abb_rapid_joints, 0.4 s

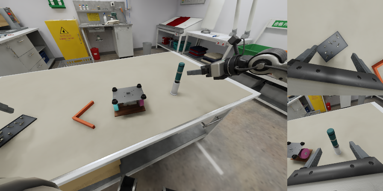R joints 95 54 -93 100 -91 31 5, 587 -135 203, 63 59 -50, 68 -73 0, 89. L joints 124 127 -97 104 -110 95 13, 206 646 115, 27 21 -94, 62 -78 0, 110. Torso joints 295. Base. Head 13 42. Camera 122 19 416, 73 17 -67, 22 -98 0
T_ROB_R: MoveAbsJ [95.1,53.9,-93.3,99.8,-91.1,30.5,4.9], vmax, fine, tool0;
T_ROB_R: g_MoveTo 89.4;
T_ROB_L: MoveAbsJ [124.5,126.6,-97.2,103.8,-110.2,95.3,12.6], vmax, fine, tool0;
T_ROB_L: g_MoveTo 110.0;
Set_torso [295.4];
Set_base [0.0,0.0,0.0];
Set_head [12.8,41.7];

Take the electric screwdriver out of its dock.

T_ROB_R: MoveAbsJ [92.7,47.1,-93.9,94.2,-94.1,28.2,6.7], vmax, fine, tool0;
T_ROB_R: g_MoveTo 64.3;
Set_head [12.7,41.7];
